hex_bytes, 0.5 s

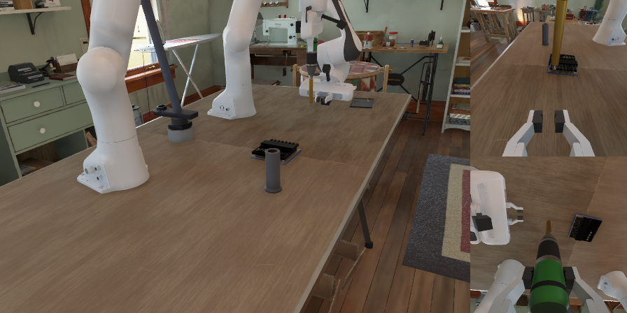R 246 168 1284, 1 100 0, -36 0 -93, 35. L 300 372 1364, -46 28 -84, -88 -4 47, 14. Camera 1251, -2 39 92, 100 6 0

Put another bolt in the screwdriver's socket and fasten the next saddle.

673CE28618008007FFAFB6FA7833FD8874E5531D28
